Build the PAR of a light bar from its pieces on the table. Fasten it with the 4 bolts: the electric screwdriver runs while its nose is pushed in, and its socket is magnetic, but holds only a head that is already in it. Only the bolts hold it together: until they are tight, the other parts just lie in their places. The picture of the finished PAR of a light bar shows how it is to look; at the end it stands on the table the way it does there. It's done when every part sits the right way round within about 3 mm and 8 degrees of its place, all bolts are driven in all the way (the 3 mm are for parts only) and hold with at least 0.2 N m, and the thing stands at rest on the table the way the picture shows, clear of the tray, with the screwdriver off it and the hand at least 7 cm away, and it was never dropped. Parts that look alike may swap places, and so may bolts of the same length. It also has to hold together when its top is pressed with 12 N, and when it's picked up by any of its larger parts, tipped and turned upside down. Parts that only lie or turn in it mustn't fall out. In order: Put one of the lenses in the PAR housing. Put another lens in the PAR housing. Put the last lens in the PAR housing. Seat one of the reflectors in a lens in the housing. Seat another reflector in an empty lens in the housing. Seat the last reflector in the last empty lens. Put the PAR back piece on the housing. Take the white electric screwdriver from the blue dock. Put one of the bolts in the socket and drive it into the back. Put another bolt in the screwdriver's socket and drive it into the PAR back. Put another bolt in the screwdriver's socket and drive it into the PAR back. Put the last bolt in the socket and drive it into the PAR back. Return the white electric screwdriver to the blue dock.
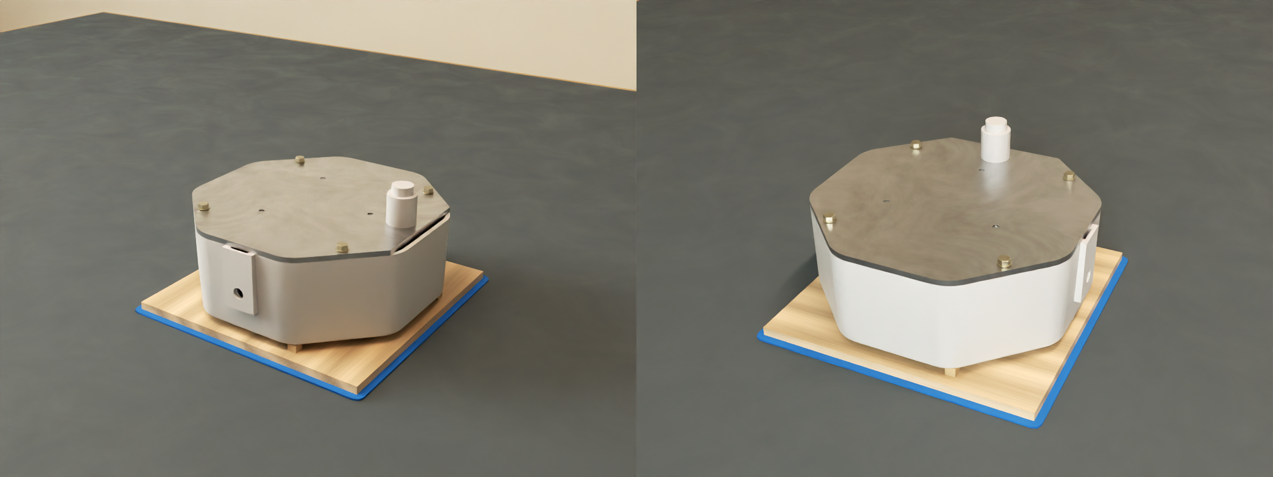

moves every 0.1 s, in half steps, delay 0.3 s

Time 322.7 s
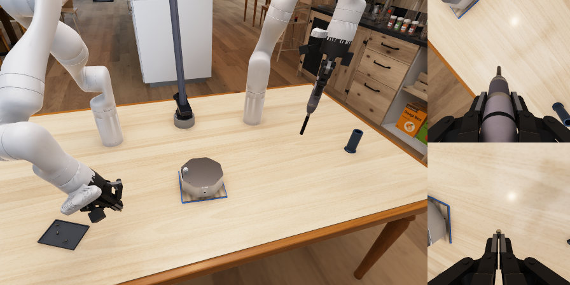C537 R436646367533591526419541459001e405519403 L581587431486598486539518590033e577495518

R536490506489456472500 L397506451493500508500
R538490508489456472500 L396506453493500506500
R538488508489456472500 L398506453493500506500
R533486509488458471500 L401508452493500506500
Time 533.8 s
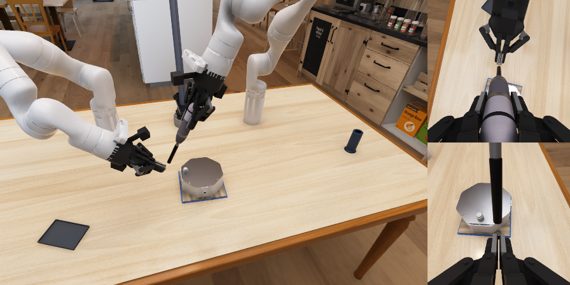C537 R464632391574564521526503403001e354527405 L485594397459591489459493591032e571509464

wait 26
R504498501 L502494501
R507498505 L502492501
R510498506
R511500504
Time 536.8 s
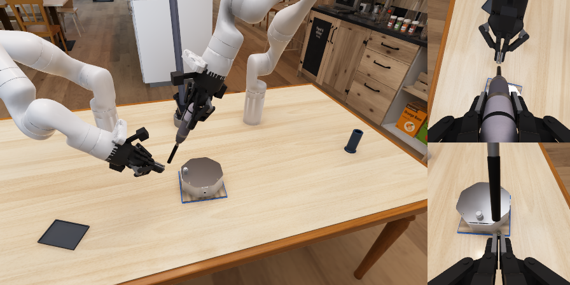C537 R463632390574564521526503403001e354528405 L485594397459591489459493591032e571509464

R512498503
R509496504
R506492502
R504492501 L500498500504492501500
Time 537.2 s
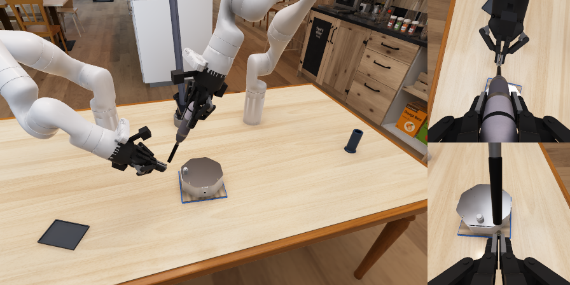C537 R465632391574564522526503403001e355527404 L485593397459591488459493591032e571509465

R504492500 L500498500514472503500
R504494500 L500498500519456505500
R502496501 L500498500521450506500
L502498501523448507500
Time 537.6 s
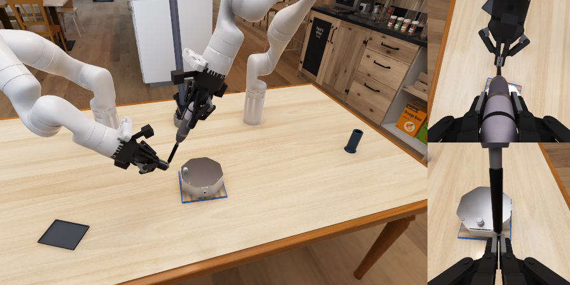C537 R467630392574564521526503403001e356526405 L485593397459591489457492590032e571509465

L500498500523448507500
L503498499524448505500
L502498501524448505500
L500498500523448507500
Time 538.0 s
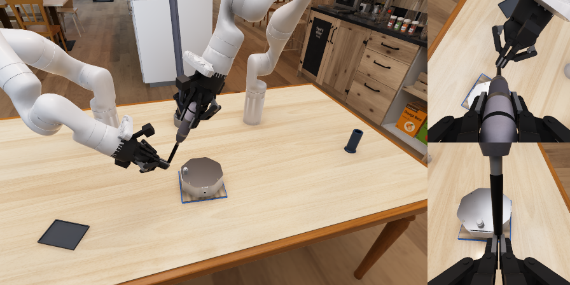C537 R467629392574564521526503403001e356526405 L485593397459591489430477568032e568507467

L500498500521448506500
L500498500523448507500
L499496502523448507500
L500498500524450505500
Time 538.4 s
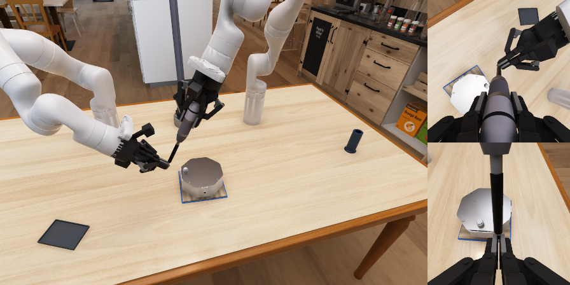C537 R467629392574564521526503403001e356526405 L486594397459591489412465532032e564505470

L500498500522452504500
L498498499517460505500
hold
hold
